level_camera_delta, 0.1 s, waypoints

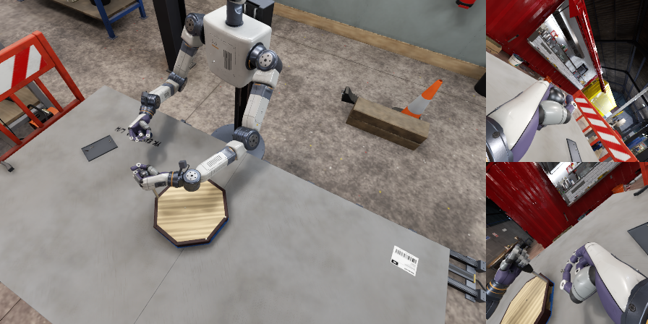R -402 897 668, 46 26 -85, -88 0 -48, 0, tips 18 39 106, 19 52 108, 7 45 62, -11 43 56, -22 42 51. L -375 823 492, -81 -5 59, 57 15 80, 0, tips 36 -63 102, 20 -35 71, 6 -34 71, -9 -29 67, -21 -28 66. Base. Camera 1048, 4 84 54, 100 -5 0

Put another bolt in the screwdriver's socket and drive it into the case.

R527488489482500491500t500504498i501495497m500500500r500500500l501499501 L500505498500501501500t499498499i502492484m500489485r498487489l498487479 B500500500
